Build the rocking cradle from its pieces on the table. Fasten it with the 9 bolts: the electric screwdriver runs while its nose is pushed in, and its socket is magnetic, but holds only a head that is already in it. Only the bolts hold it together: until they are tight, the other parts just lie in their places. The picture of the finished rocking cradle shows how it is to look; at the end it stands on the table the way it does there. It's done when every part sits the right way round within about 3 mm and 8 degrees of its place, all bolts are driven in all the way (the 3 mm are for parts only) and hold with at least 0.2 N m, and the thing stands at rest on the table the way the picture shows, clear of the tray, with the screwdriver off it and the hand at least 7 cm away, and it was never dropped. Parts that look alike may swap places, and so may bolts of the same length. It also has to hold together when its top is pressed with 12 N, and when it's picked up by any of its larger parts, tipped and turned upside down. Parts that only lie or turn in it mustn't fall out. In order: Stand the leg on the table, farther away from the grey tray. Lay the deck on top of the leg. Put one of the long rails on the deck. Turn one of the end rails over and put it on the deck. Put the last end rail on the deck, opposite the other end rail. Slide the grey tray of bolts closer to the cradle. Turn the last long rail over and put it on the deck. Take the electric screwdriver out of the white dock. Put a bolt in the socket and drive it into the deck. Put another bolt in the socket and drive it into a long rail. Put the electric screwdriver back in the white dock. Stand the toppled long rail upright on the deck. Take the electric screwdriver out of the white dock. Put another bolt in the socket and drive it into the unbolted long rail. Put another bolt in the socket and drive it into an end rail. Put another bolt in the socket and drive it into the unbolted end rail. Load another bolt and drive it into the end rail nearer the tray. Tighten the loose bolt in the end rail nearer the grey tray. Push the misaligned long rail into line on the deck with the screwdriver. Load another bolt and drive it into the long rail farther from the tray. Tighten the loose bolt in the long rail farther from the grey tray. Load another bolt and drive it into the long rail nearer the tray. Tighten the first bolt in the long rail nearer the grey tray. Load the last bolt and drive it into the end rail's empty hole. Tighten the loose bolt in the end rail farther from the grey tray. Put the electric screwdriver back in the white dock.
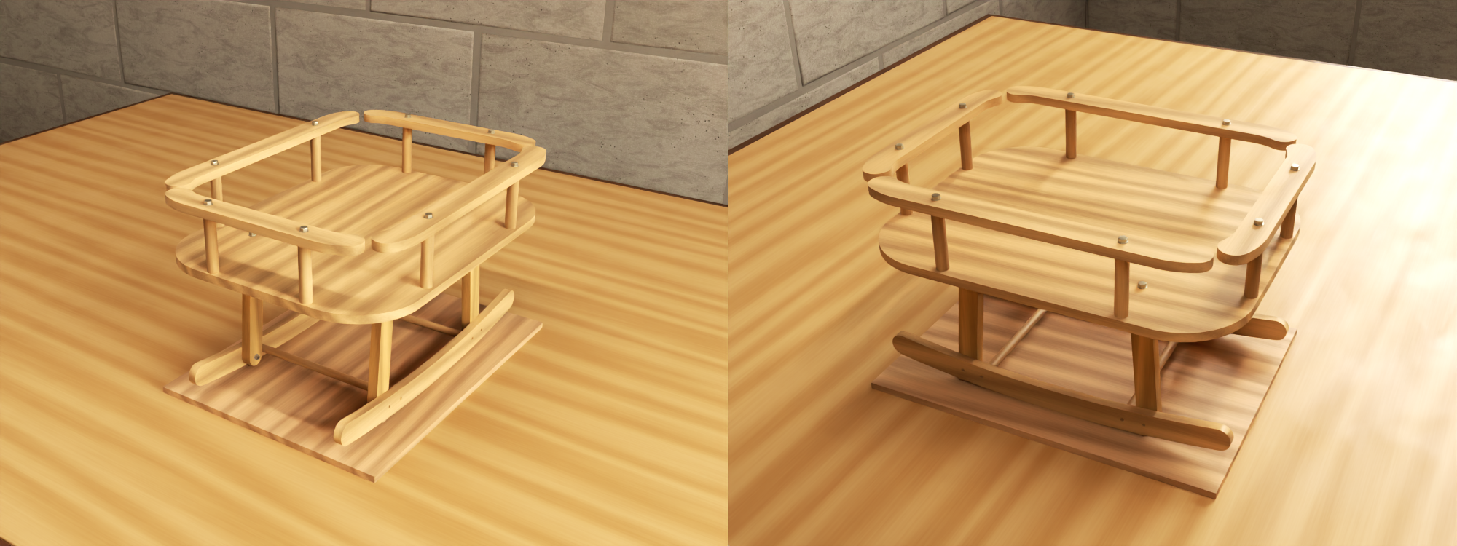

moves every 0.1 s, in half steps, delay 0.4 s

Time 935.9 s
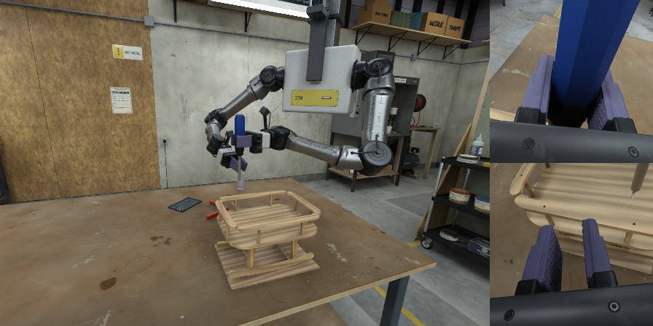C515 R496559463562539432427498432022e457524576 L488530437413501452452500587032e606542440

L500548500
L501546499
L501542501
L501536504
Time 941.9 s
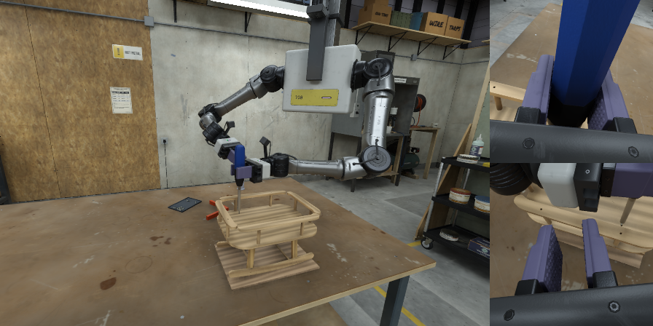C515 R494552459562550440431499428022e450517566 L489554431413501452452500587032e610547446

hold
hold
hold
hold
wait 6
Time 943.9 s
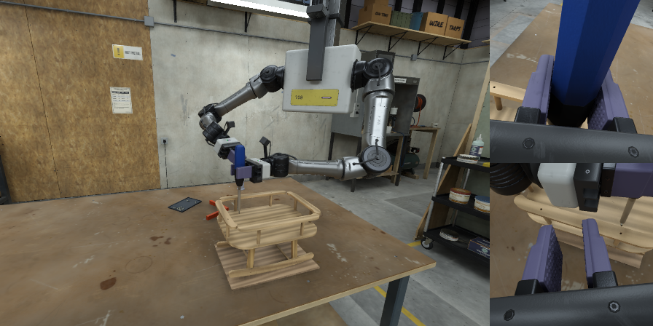C515 R494552459562550440431499428022e450517566 L489554431413501452452500587032e610547446

hold
hold
hold
hold
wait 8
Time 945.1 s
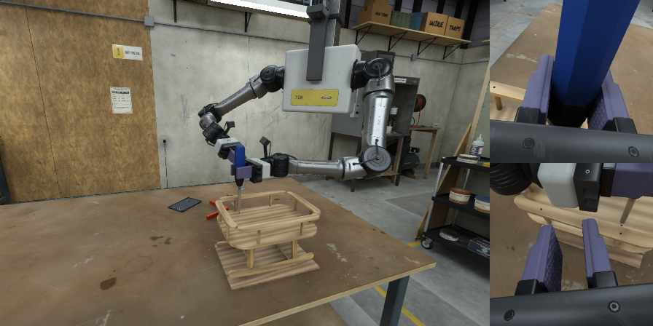C515 R494552459562550440431499428022e450517566 L489554431413501452452500587032e610547446

hold
hold
hold
hold
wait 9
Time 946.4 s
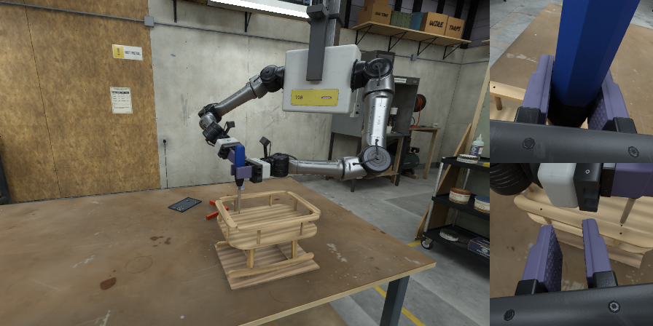C515 R494552459562550440431499428022e450517566 L489554431413501452452500587032e610547446

hold
hold
hold
hold
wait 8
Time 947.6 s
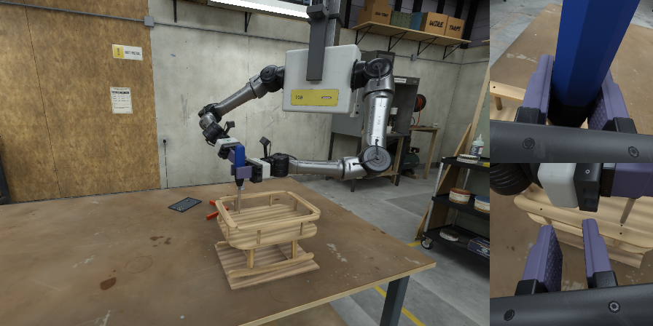C515 R494552459562550440431499428022e450517566 L489554431413501452452500587032e610547446

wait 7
L500502497
L499504496
L497504497
hold
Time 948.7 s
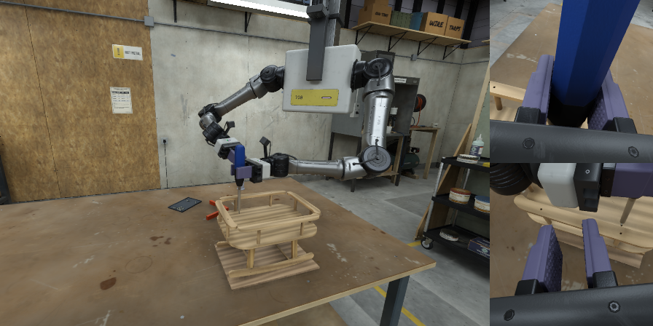C515 R494552459562550440431499428022e450517566 L489554431413501452452500587032e610547446

L499500499
hold
hold
hold
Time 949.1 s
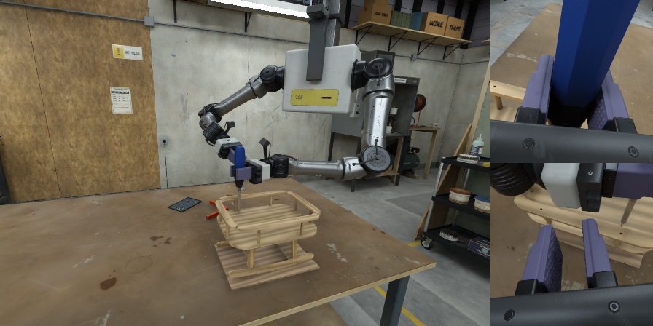C515 R494552459562550440431499428022e450517566 L488555430413501451451500587032e610547446

hold
hold
hold
hold
hold
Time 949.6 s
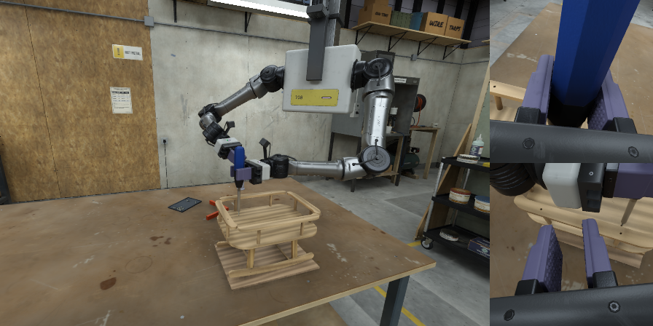C515 R494552459562550440431499428022e450517566 L488555430413501451451500587032e610547446

hold
hold
hold
hold
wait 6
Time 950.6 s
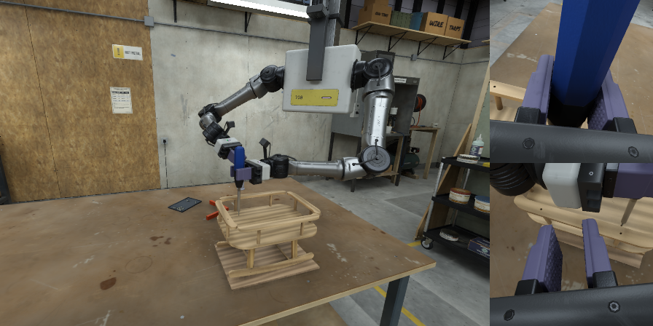C515 R494552459562550440431499428022e450517566 L488555430413501452452500587032e610547446

hold
hold
hold
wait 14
L499500501
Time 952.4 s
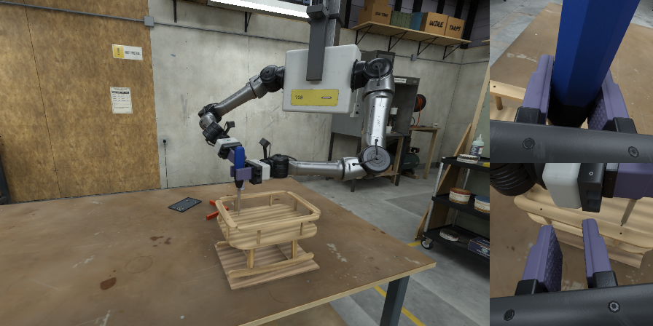C515 R494552459562550440431499428022e450517566 L488555430413501452452500587032e610547446

L500502503
L500506503
L500506500
hold
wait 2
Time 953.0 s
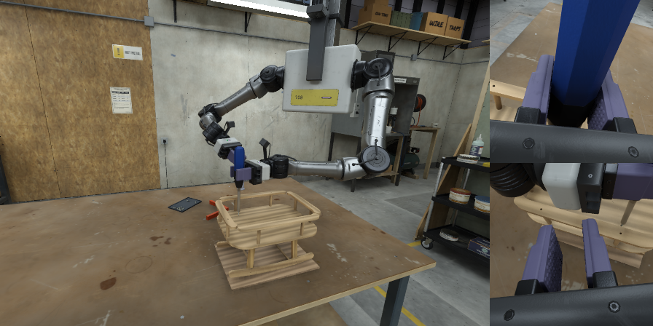C515 R494552459562550440431499428022e450517566 L488555430413501452452500587032e610547446

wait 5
L499498499
hold
hold
hold
hold
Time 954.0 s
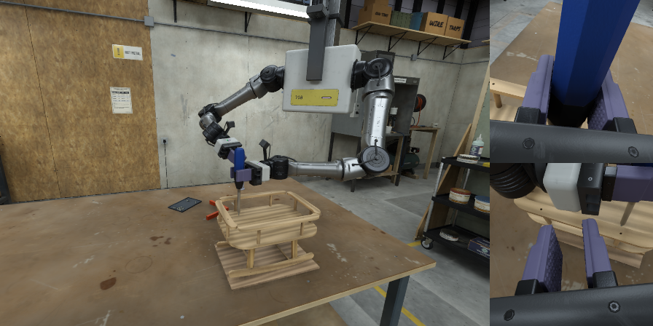C515 R494552459562550440431499428022e450517566 L488556430413501452452500587032e610547447

hold
hold
hold
hold
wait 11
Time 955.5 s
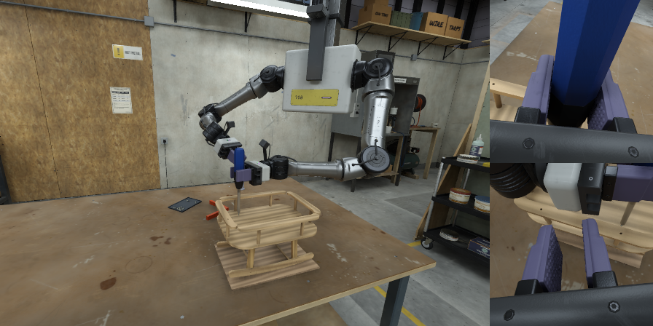C515 R494552459562550440431499428022e450517566 L488556430413501452452500587032e610547447

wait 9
L500500500
L500504500
L500506500
L499506501
L497504500
hold
hold
L500500500
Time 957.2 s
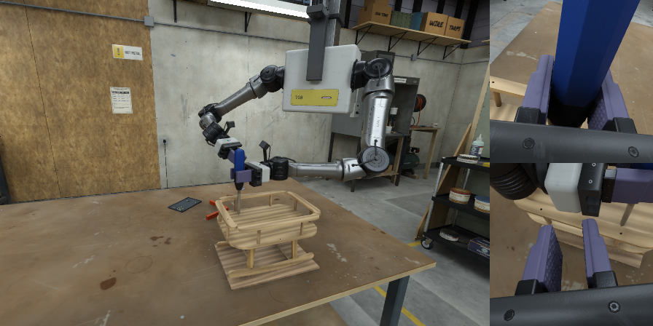C515 R494552459562550440431499428022e450517566 L488557430413501452452500587032e610548447

hold
hold
hold
hold
hold
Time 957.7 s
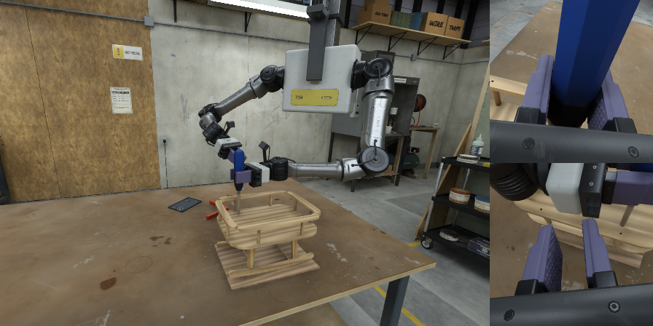C515 R494552459562550440431499428022e450517566 L488558430413501452452501587032e610548447

hold
hold
hold
hold
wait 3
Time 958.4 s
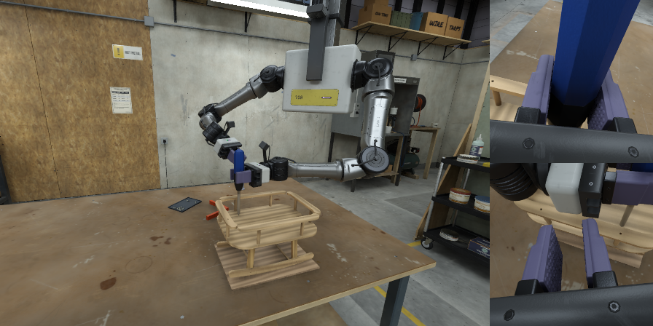C515 R494552459562550440431499428022e450517566 L488558430413501452452501587032e610548447

hold
hold
hold
hold
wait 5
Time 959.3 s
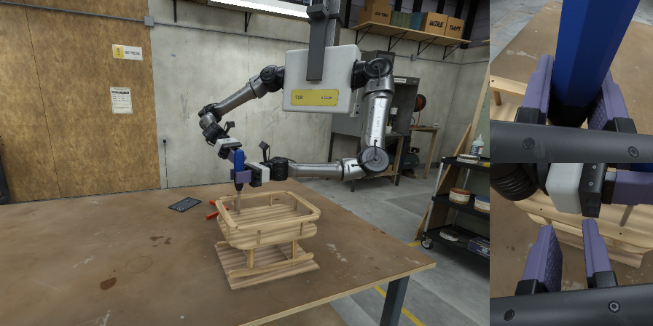C515 R494552459562550440431499428022e450517566 L488558430413501452452501587032e610548447

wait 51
L500500500
L500502500
hold
hold
L500502500
hold
hold
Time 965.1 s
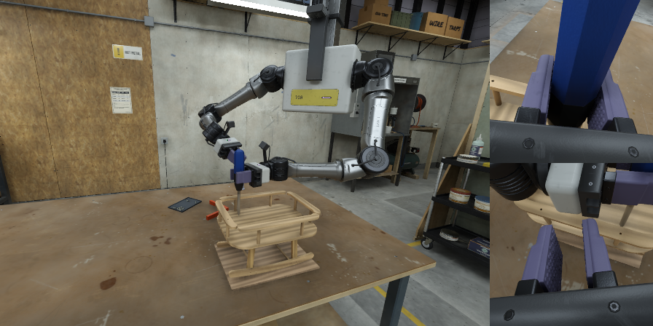C515 R494552459562550440431499428022e450517566 L488558430413501452452501587032e610548447

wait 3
Le500506508
hold
L500504500
hold
L500502500
R500494503495494507500
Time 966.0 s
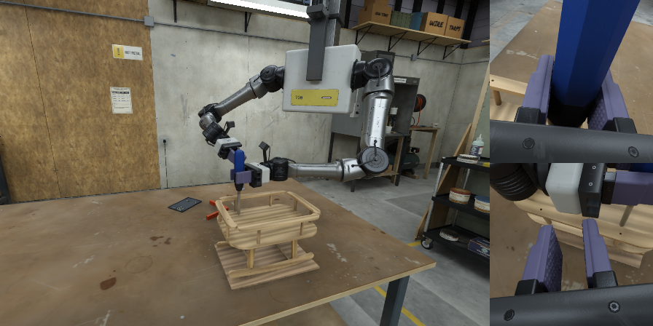C515 R494552459562550440431499428022e450517566 L488558430413501452452500587032e610548448

R495486507489486518500
R487486515483476532500 L500504500
R478492523478468542500
R469502534474464546500
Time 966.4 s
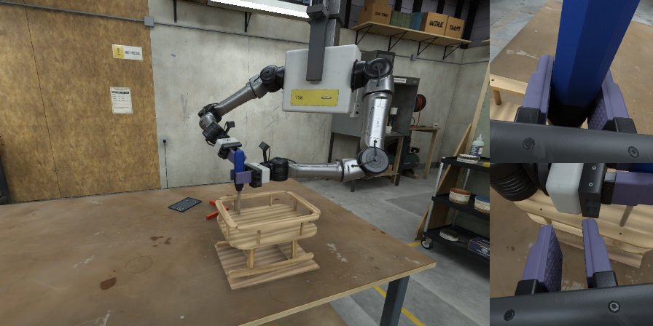C515 R494552459562551440431498427022e450517566 L488558430413501452452500587032e610548448

R464510541473460547500
R464522544474458548500
R464528544475456547500
R460532545477454546500
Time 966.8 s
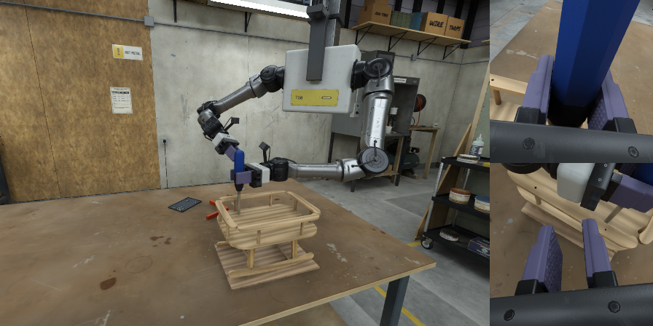C515 R491550463560558445450472418022e448513568 L488558430413501452452500587032e610548448

R454534548478454544500
R453538549478452542500
R451540550478450542500
R453542552481448542500
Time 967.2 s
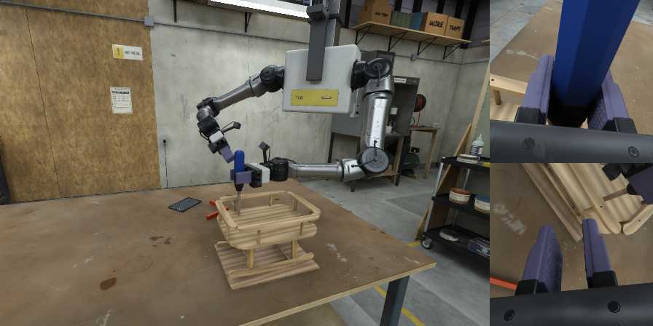C515 R483554473554568450492445417022e447508574 L488558430413501452452500587032e610548448

R455544555483446540500
R454548553483444540500
R454552553483444538500
R451552553484444536500
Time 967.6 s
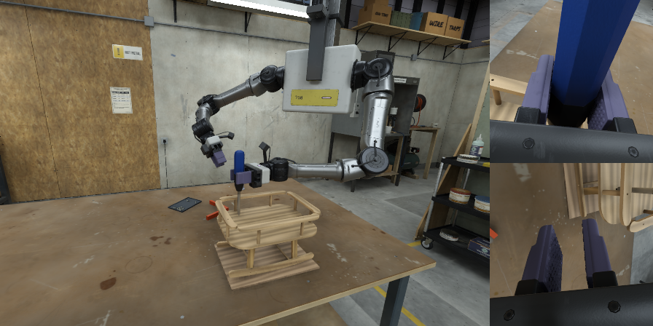C515 R473563483547577457539438432022e446504580 L488558430413501452452500587032e610548448

R448552553486442535500
R447552552489440535500
R448554553490440534500
R448556553490440531500
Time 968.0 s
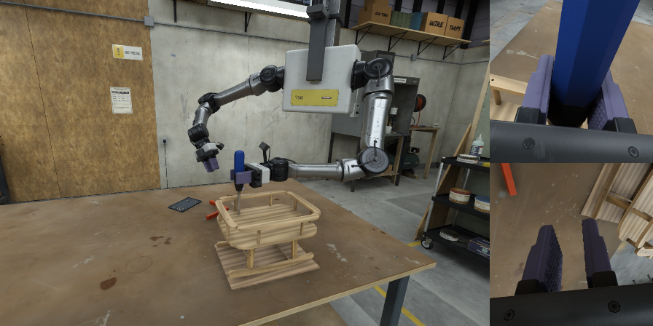C515 R463573495540585465578448465022e446501585 L488558430413501452452500587032e610548448

R448556553493438528500
R451556550495436527500
R451558550495436527500
R454558548496436525500
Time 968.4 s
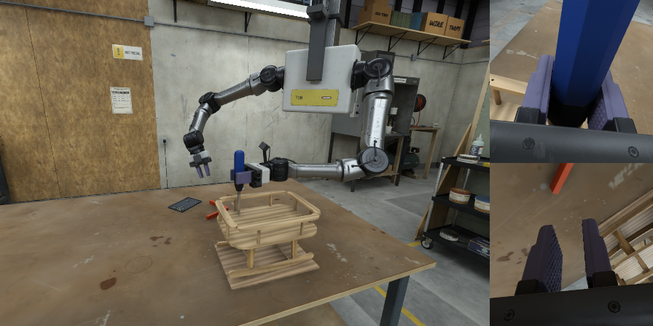C515 R451585506532591474595469508022e447500587 L488558430413501452452500587032e610548448

R457558545498436524500e503516489
R461560544499436523500
R461560544501434521500
R466560540502434520500 L500504500
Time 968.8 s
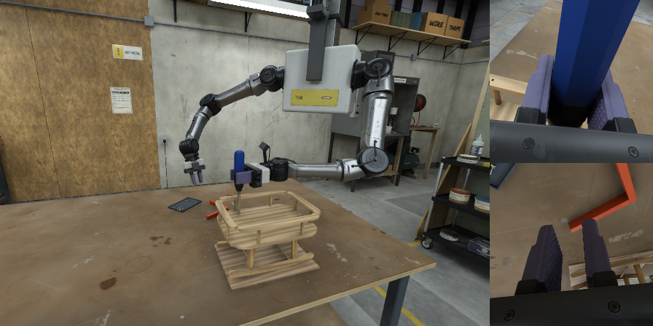C515 R440597518524596483585488552022e448503587 L488558430413501452452500587032e610548448

R468558533503436519500
R478550523505446514500
R488536514504460510500
R495522507503476506500
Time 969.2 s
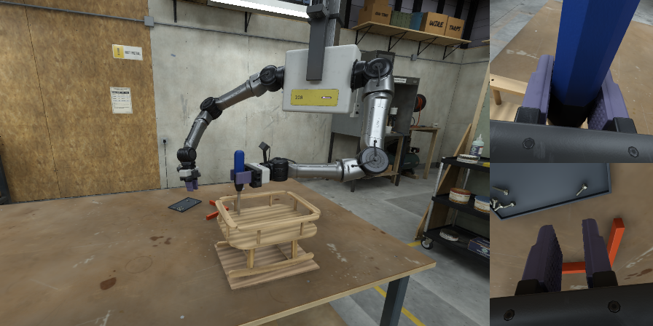C515 R432610527514599492551500586022e449508585 L488558430413501452452500587032e610548448

hold
hold
hold
hold
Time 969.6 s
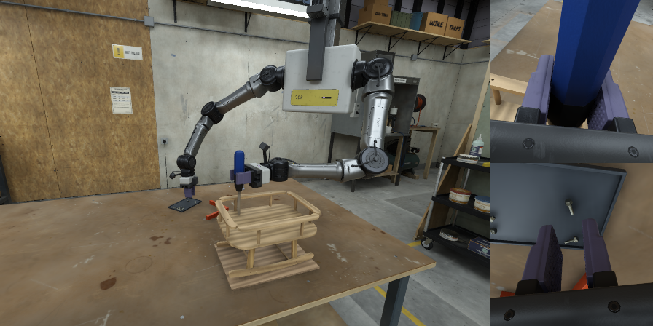C515 R428620531507600499517500599022e451514581 L488558430413501452452500587032e610548448

hold
hold
hold
hold
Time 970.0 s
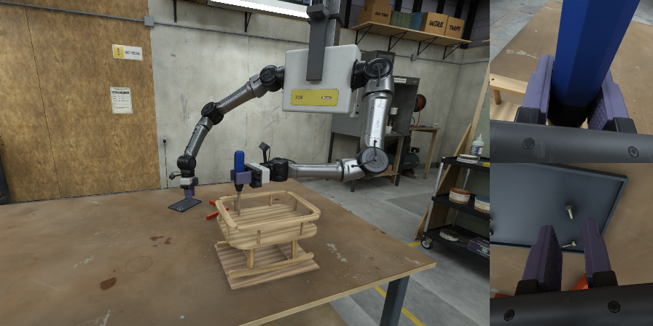C515 R428620531507600499516500599022e452514580 L488558430413501452452500587032e610548448

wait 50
L500504500
hold
hold
hold
hold
hold
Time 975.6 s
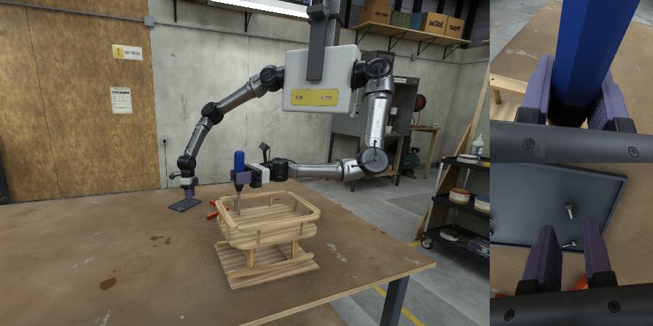C515 R428620531507600499516500599022e452514580 L488558430413501452452500587032e610548448

hold
hold
hold
hold
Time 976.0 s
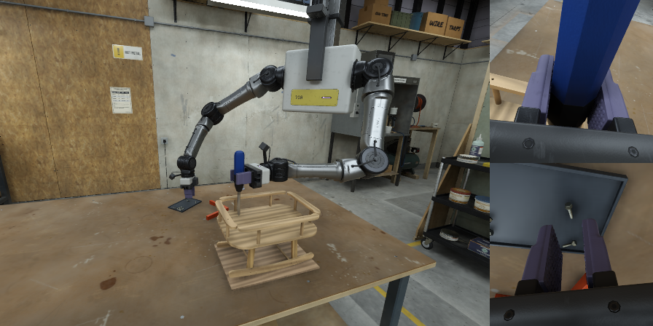C515 R428620531507600499516500599022e452514580 L488558430413501452452500587032e610548449

hold
hold
hold
hold
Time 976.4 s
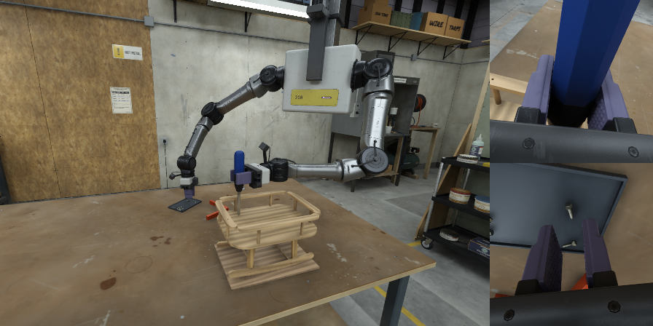C515 R428620531507600499516500599022e452514580 L488558430413501452452500587032e610548449

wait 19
L500504500
hold
hold
hold
hold
hold
hold
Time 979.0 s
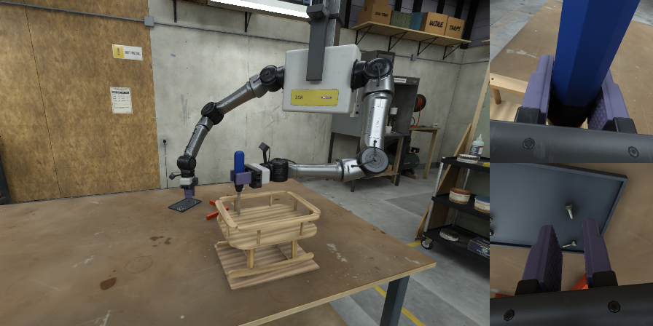C515 R428620531507600499516500599022e452514580 L488559430413501452452500587032e610548449

hold
hold
hold
L500504500
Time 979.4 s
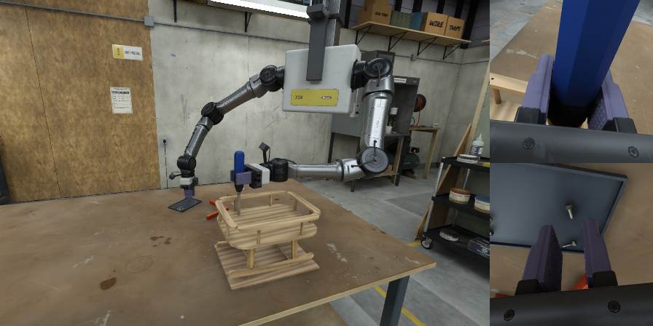C515 R428620531507600499516500599022e452514580 L488559430413501452452500587032e610548449

hold
hold
hold
hold
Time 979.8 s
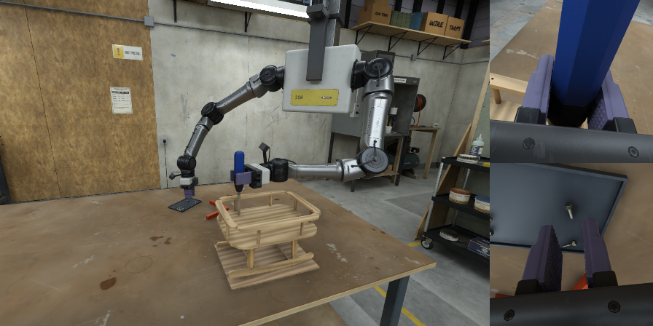C515 R428620531507600499516500599022e452514580 L488559430413501452452500587032e610548449

hold
L500504500
L500506500
hold
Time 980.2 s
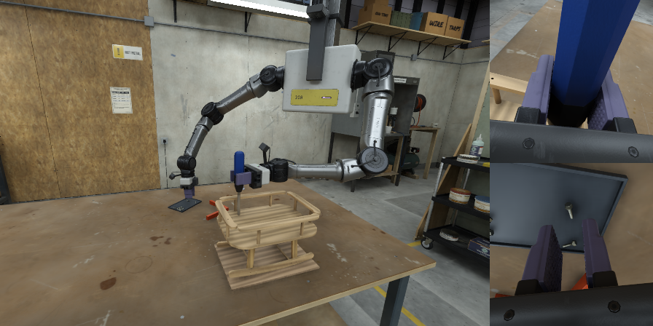C515 R428620531507600499516500599022e452514580 L488559430413501452452500587032e610548449

hold
L500506500
hold
hold
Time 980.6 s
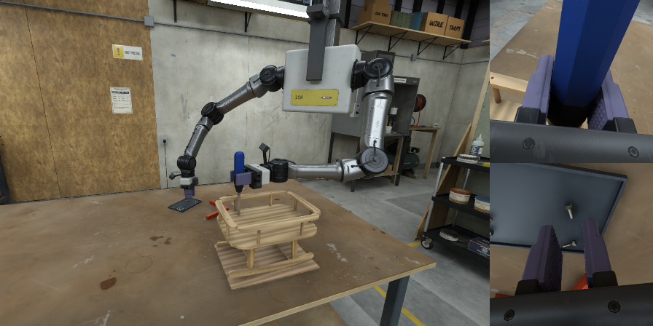C515 R428620531507600499516500599022e452514580 L488559430413501452452500587032e610548449

hold
hold
hold
L500504500
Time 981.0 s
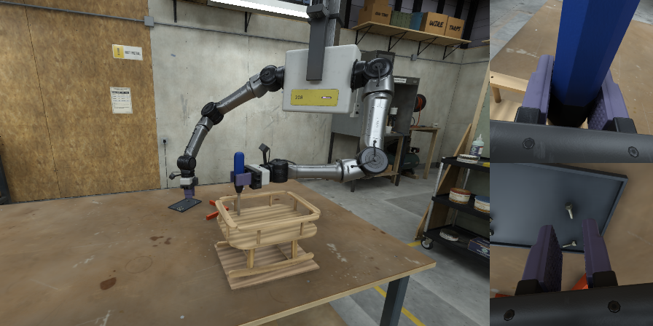C515 R428620531507600499516500599022e452514580 L488559430413501452452500587032e610548449

hold
L500506500
hold
hold
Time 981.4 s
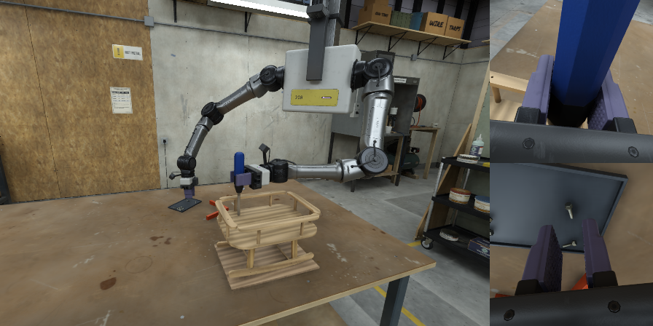C515 R428620531507600499516500599022e452514580 L488560430413501451451500587032e610549449

hold
hold
hold
hold
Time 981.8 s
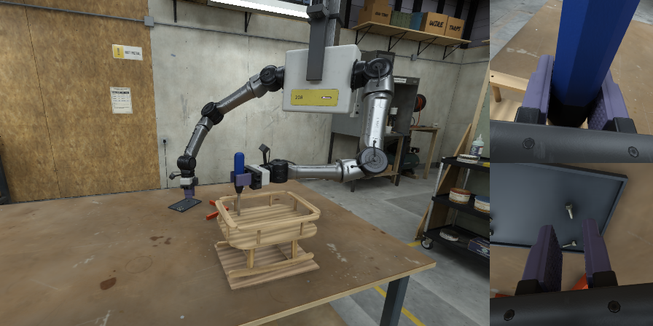C515 R428620531507600499516500599022e452514580 L488560430413501451451500587032e610549449

hold
Le500518530
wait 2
L499502499
L500504500
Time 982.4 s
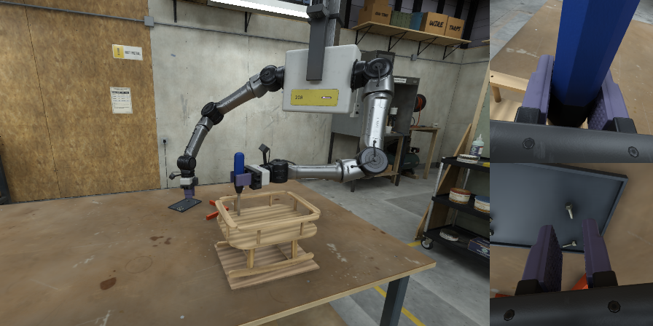C515 R428620531507600499516500599022e452514580 L488560430413501451451500587032e610549449

hold
hold
hold
hold
